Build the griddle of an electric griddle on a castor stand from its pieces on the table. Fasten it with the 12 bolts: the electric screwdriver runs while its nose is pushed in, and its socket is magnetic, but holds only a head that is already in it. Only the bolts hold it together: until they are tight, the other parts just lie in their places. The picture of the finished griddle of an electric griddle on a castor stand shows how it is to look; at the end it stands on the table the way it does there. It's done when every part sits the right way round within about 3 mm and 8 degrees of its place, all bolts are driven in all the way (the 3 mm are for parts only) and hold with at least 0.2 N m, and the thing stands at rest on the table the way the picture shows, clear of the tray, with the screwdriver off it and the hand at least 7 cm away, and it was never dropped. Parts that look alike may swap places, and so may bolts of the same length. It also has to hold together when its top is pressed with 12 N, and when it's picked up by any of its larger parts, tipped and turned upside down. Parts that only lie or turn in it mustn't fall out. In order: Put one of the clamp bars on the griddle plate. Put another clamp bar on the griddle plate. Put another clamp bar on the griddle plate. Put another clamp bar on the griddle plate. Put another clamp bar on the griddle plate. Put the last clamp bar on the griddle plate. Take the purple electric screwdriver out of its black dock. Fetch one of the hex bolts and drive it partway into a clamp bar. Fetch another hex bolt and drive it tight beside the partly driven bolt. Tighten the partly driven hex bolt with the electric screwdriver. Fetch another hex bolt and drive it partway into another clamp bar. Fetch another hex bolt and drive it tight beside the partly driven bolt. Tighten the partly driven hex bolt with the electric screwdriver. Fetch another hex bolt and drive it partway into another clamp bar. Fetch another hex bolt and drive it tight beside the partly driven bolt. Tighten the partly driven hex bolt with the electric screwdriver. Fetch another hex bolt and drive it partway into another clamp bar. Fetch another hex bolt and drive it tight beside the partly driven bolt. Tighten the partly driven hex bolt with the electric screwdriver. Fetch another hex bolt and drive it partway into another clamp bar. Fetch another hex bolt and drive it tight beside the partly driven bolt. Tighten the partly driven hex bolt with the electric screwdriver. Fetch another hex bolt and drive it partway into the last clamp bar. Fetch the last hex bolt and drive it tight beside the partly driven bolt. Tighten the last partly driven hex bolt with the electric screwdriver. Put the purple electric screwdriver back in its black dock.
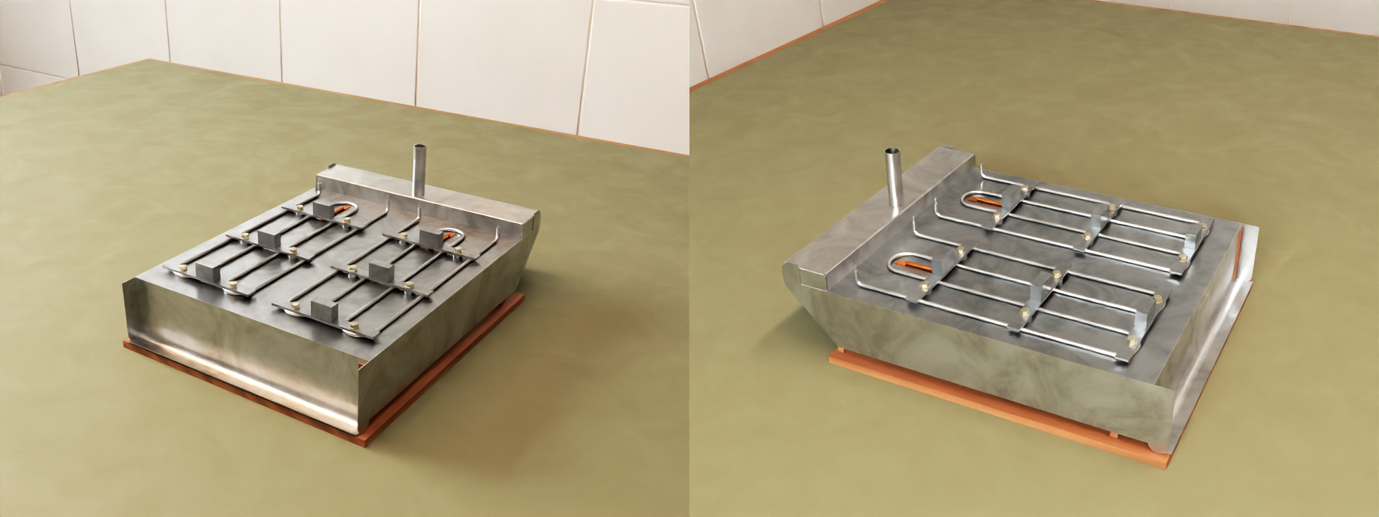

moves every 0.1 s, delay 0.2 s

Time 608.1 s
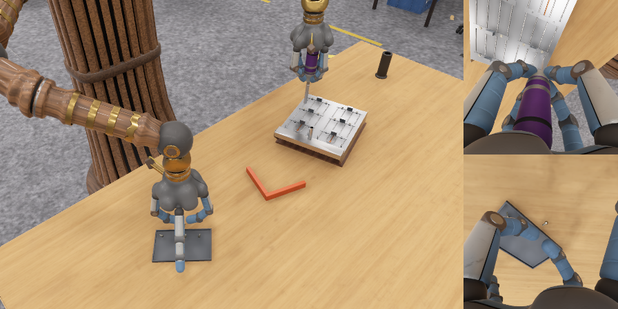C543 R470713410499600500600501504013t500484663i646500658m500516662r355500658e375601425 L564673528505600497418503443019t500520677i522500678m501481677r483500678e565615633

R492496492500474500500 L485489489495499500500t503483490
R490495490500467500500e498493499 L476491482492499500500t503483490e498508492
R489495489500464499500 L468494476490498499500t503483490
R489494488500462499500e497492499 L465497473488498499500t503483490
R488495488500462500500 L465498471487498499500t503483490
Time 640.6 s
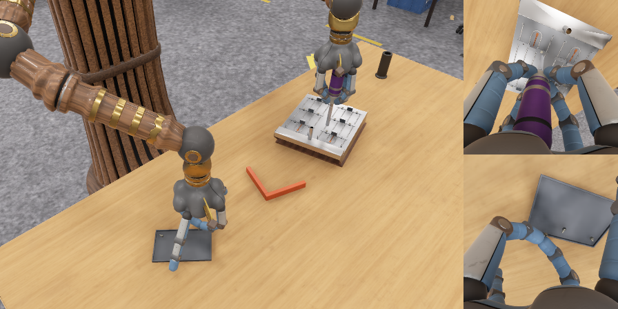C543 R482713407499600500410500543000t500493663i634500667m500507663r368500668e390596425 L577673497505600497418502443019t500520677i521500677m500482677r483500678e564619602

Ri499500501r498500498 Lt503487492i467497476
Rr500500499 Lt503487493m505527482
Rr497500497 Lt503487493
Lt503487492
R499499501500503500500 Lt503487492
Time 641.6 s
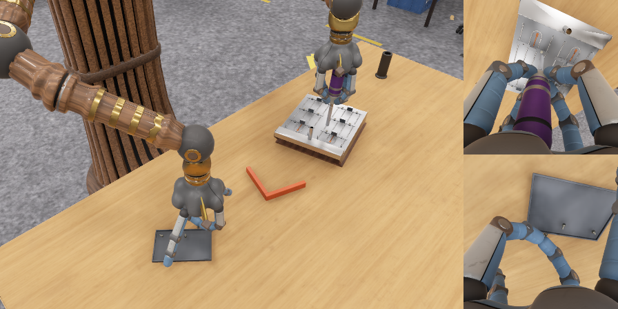C543 R481713407499600500418499557000t500493663i633500668m500507663r368500669e389596425 L577673497505600497418502443019t500520677i521500677m500482677r483500678e564619602

R493501503500535500500 Lt503487492
R494500504500535500500e498503501 Lt503487492r520497488
R494500504500535500500 Lt503487492
R493501503500536500500 Lt503487492
R493502503500536500500e498506501 Lt503487492
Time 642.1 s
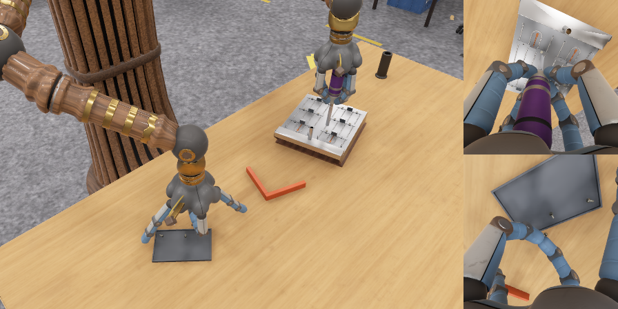C543 R478713409500600500469500595000t500493663i633500668m500507663r368500669e385597424 L577673497505600497418502443019t500520677i521500677m500482677r483500678e564619602

R493500503500535500500 Lt503487492
R493500503500535500500 Lt503487493
R493501503500536501500e498506501 Lt503487493
R493500503500536501500 Lt503487492
R494500504500536500500e497505501 Lt503487492
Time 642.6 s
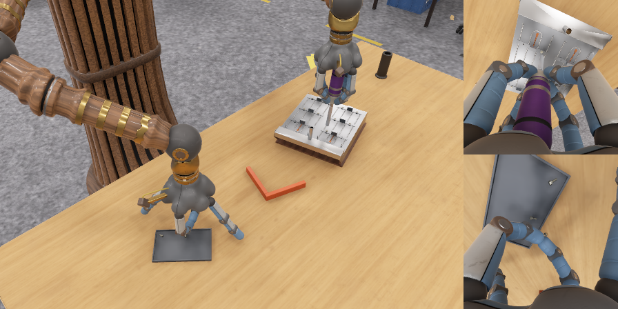C543 R475714410500600500537500593000t500493663i633500668m500507663r368500669e381599425 L577673497505600497418502443019t500520677i521500677m500482677r483500678e564619602

R494500503500536500500 Lt503487492
R493500503500535500500 Lt503487492
R493501503500535500500e496508502 Lt503487492
R494501503500534500500 Lt503487492
R495503502500530500500 Lt503487493
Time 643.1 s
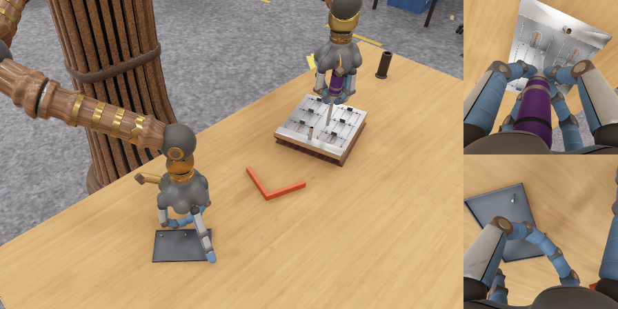C543 R471715411500600500588500548000t500493663i633500668m500507663r368500669e377601425 L577673497505600497418502443019t500520677i521500677m500482677r483500678e564619602

R496506502500524500500e501509502 Lt503487493
R496508502500516500500m500498499 Lt503487493
R498509501500507500500 Lt503487492
R499508501500502500500 Lt503487492
R500504501 Lt503487492
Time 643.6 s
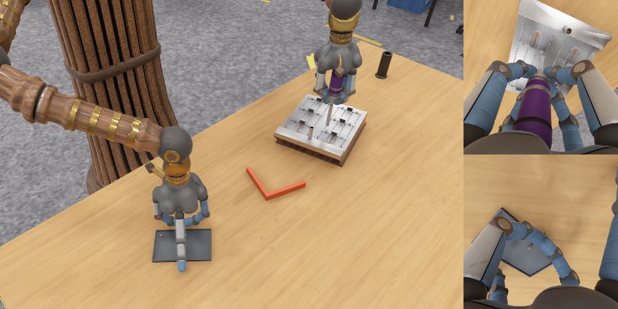C543 R470718412500600500600500505000t500493663i633500668m500508663r368500669e375605426 L577673497505600497418502443019t500520677i521500677m500482677r483500678e564619602

R500501501 Lt503487492m506527481
Lt503487493
R499501501 Lt503487493
Lt503487493
Lt503487492
R499501501500500500500r501500501 Lt503487492
Rt500500499m500499500r498500499 Lt503487492
Rt500499500i499500500m500501500r499500500 Lt503487493
Rt500499500i499500500m500502500 Lt503487493
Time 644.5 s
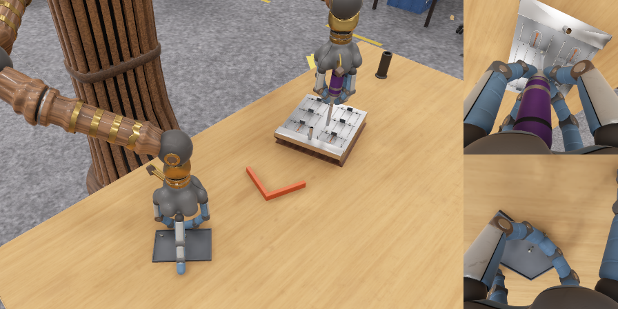C543 R470720412500600500600500504000t500493663i634500667m500507663r367500668e375607426 L577673497505600497418502443019t500520677i521500677m501482677r483500678e564619602

Rt500498500m500503500r502500501 Lt503487493
Rt500497500i499500501m500503500r496500497 Lt503487492
Rt500495500i501500500m500505500r495500497 Lt503487492
Rt500493500i506500496m500507500r494500495 Lt503487492
Rt500495500i509500493m500505500r493500495 Lt503487492
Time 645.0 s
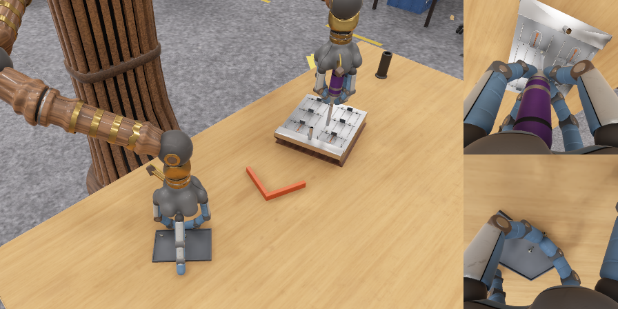C543 R470720412499600500600501504001t500490663i634500666m500510663r365500666e375607426 L577673497505600497418502443019t500520677i521500677m501482677r483500678e564619602

Lt503487493
Ri507500494r494500495 Lt503487493
R500498501r495500495 Lt503487493
Rr496500496 Lt503487492
Rr496500496 Lt503487492
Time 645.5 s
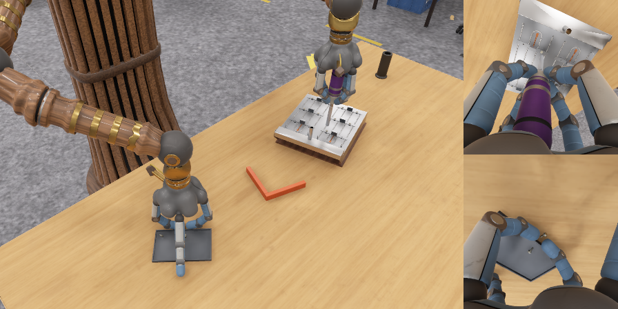C543 R470720412499600500600501504012t500484663i644500659m500516663r358500661e375607426 L577673497505600497418502443019t500520677i521500677m501482677r483500678e564619602

R499498501r497500497 Lt503487492
R499494501 Lt503487493
R499491500 Lt503487493
R499488499r497500497 Lt503487493i467497477
R499486497r497500497 Lt503487493
R500487496r497500497 Lt503487492
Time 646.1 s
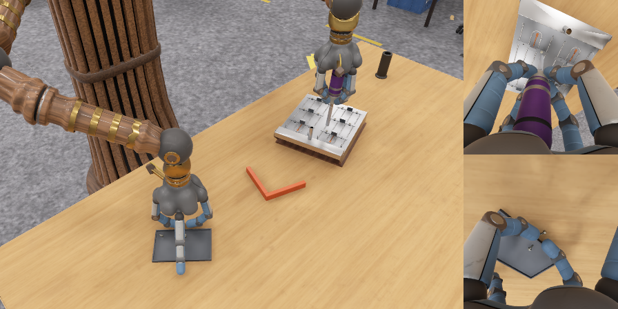C543 R470718412500600500600500504012t500484663i646500658m500516663r360500663e374606426 L577673497505600497418502443019t500520677i521500677m501482677r483500678e564619602

R500491497r497500497 Lt503487492m505527481
R500495499e505496499 Lt503487492
Lt503487493
Lt503487493
Rr494500495 Lt503487493
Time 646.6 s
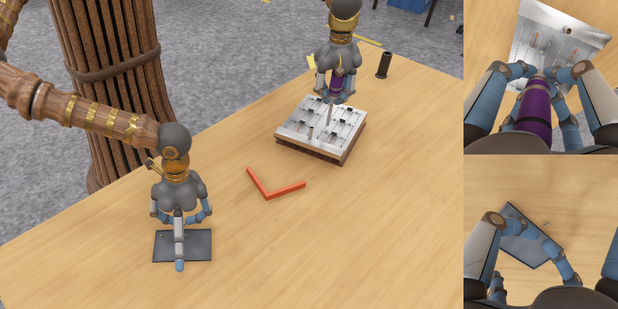C543 R470713410500600500600500504012t500484663i646500658m500516663r363500665e374603425 L577673497505600497418502443019t500520677i521500677m500482677r483500678e564619602

Lt503487492
Lt503487492
Rr495500496 Lt503487492
Rr495500496 Lt503487493
Rr495500496 Lt503487493
Rr496500496 Lt503487493
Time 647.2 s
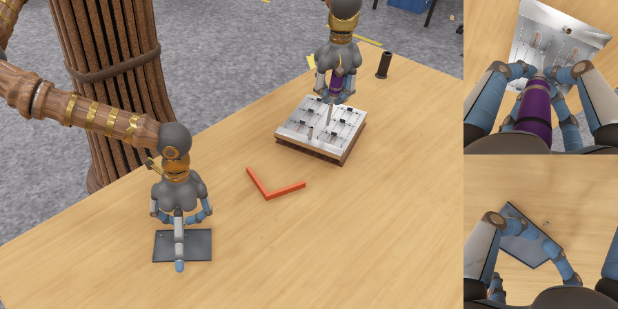C543 R470713410500600500600500504012t500484663i646500658m500516663r360500663e374602425 L577673497505600497418502443019t500520677i521500677m500482677r483500678e564619602

Lt503487492
Lt503487492
Lt503487492
Lt503487493
Lt503487493
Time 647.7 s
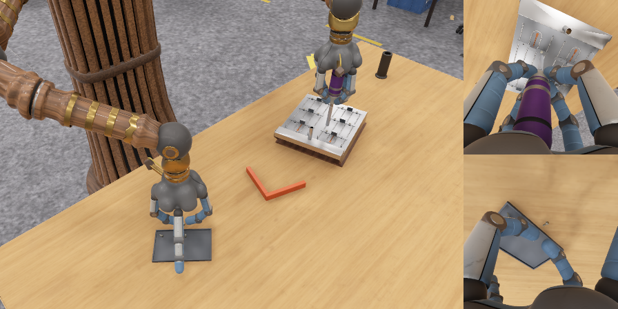C543 R470713410500600500600500504012t500484663i646500658m500516663r354500658e374602425 L577673497505600497418502443019t500520677i521500677m500482677r483500678e564619602

Lt503487493
R498499500500497500500 L499495501t503487492
R497498498500492500500 L498492501t503487492
R495497495500483500500 L494484499498500499500t503487492e502493497
R493496492500473500500 L489476496497500499500t503487493
R490495490500467500500 L481473492494499500500t503487493
R489495490500464500500e498492498 L471476487492498500500t503487493e499503497
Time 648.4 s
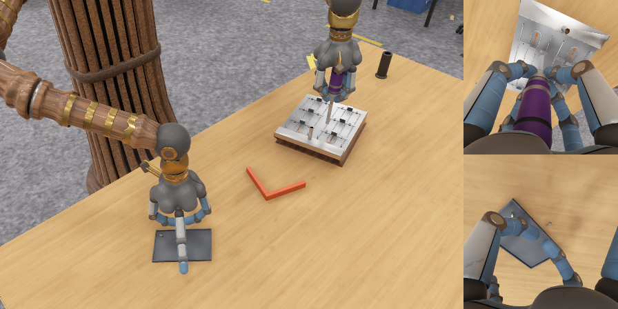C543 R469713409499600500598501518012t500484663i646500658m500516663r354500658e373601425 L576670497505600496418502443019t500520677i521500677m500482677r483500678e564618602

R489495490500462500500 L464482485490498499500t503487492
R489495490500462500500 L461489484489498499500t503487492e494514498
R489494490500463500500 L458496483488498500500t503487492
R489494490500464500500e497493499 L456501482487498500500t503487492e488524499
R489495490500464500500 L456506482487498500500t503487493
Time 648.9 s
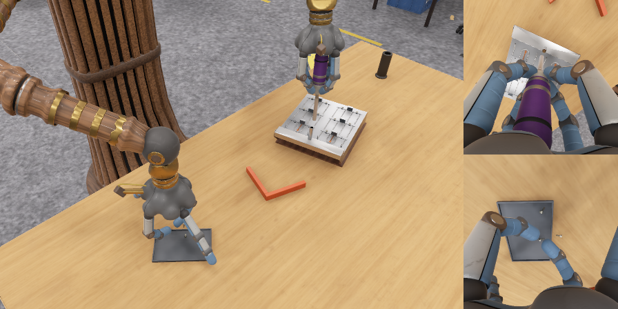C543 R463711403499600500564500577012t500484663i646500658m500516663r354500658e370597424 L561660489507598481420494441019t500520677i521500677m500482677r483500678e563621602

R489494489500463500500e498494499 L458510483487499500500t503487493e484529501
R489495489500463500500 L459514483487499501500t503487493
R489495489499463500500e497495499 L460515483487498501500t503487492e480531500
R490495491500464499500 L459517482487498500500t503487492
R491495492500466500500 L458518482487499500500t503487492e475531500
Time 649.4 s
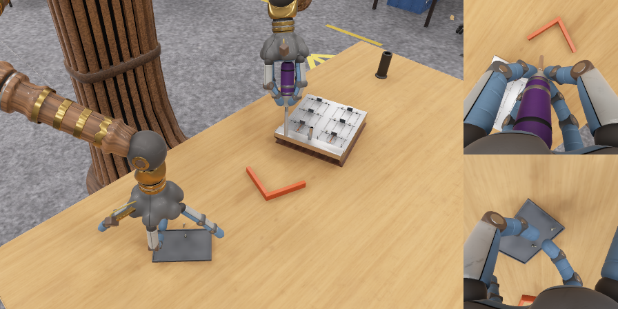C543 R457708397499600500499500600012t500484663i646500658m500516663r354500658e367593423 L537664478508591458422480441019t500520677i521500677m500481677r483500678e555636602

R492496493500474500500 L457519482487499501500t503487492
R495496495500483500500 L459521483487499501500t503487492e470532501
R497497498499491500500 L458522484487499500500t503487493
L458522484487499500500t503487493e465532503
R500499502500500500500 L459524484488499501500t503487492
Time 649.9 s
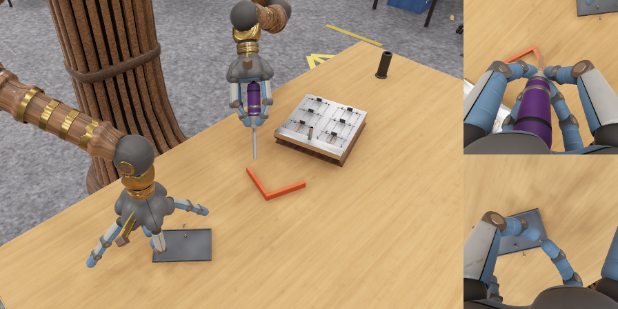C543 R453707392499600501447499585012t500484663i646500658m500516663r354500658e364591423 L514675466508579439424465445019t500520677i521500677m500481677r483500678e540653603

L461526484488499501500t503487492e463528504
L462526484488499501500t503487492i467496477
L463526484488499501500t503487492e460525505
L463525485488499500500t503487493e461522504
L464524486489499500500t503487493
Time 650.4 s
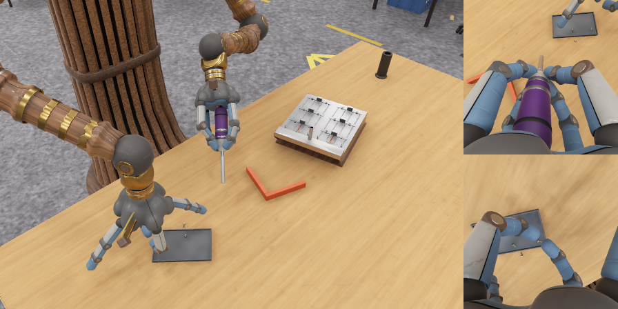C543 R452707392499600500445499583012t500484663i646500658m500516663r354500658e363591423 L492688456508563423426452453019t500520677i521500677m500481677r483500678e520670605

L467523487490499501500t503487492
L470522488491500501500t503487492e450518506
L475519491492500500500t503487492e449516507
L482517495494500500500t503487493e456512506
L490513499497500500500t503487493e470508504
